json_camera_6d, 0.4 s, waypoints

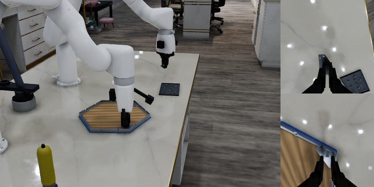R -56 97 1233, 2 92 39, -7 39 -92, 18. L 136 -178 1767, 2 92 39, 79 23 -57, 7. Camera 620, -2 -92 -39
{"right": {"position": [-0.056, 0.097, 1.233], "rotation": [0.998, 0.012, -0.069, -0.068, 0.394, -0.917], "gripper": 0.018}, "left": {"position": [0.136, -0.178, 1.767], "rotation": [0.619, -0.318, 0.718, 0.785, 0.232, -0.574], "gripper": 0.007}}

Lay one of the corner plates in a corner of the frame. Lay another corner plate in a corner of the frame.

{"right": {"position": [-0.058, 0.032, 1.205], "rotation": [0.998, 0.009, -0.068, -0.066, 0.392, -0.917], "gripper": 0.018}, "left": {"position": [0.073, -0.148, 1.694], "rotation": [0.762, -0.268, 0.589, 0.647, 0.291, -0.705], "gripper": 0.000}}
